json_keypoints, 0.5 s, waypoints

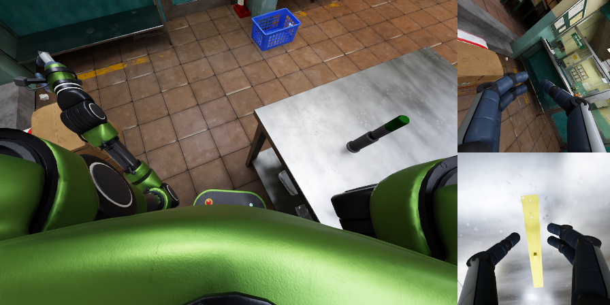R 174 -844 813, 0 0 -100, 91 42 0, 44, tips 0 -31 145, 12 30 147, -12 30 146. L 467 596 952, 48 86 -17, 63 -20 75, 19, tips 0 19 145, 12 -18 147, -12 -18 147. Base. Camera 88 2 1320, 36 2 -93, 6 -100 0
{"right": {"points": [174.6, -844.5, 932.8, 145.5, -857.6, 812.9, 203.3, -830.9, 812.8], "thumb": [0.0, -31.2, 145.5], "index": [11.5, 29.8, 146.7], "middle": [-11.5, 29.6, 146.5]}, "left": {"points": [410.4, 492.5, 972.7, 479.9, 592.0, 966.6, 455.0, 599.9, 937.2], "thumb": [0.0, 18.8, 145.4], "index": [11.5, -17.7, 146.7], "middle": [-11.5, -17.5, 146.8]}, "base": [0.0, 0.0, 0.000]}

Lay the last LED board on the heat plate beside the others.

{"right": {"points": [187.2, -873.8, 928.6, 170.1, -881.2, 808.6, 203.9, -865.7, 808.6], "thumb": [0.0, -17.9, 145.5], "index": [11.5, 16.7, 146.7], "middle": [-11.5, 17.6, 146.1]}, "left": {"points": [410.3, 492.5, 972.6, 479.9, 592.1, 966.6, 455.0, 599.9, 937.1], "thumb": [0.0, 18.2, 145.3], "index": [11.5, -17.1, 146.7], "middle": [-11.5, -18.4, 146.7]}, "base": [0.2, 0.1, 0.000]}
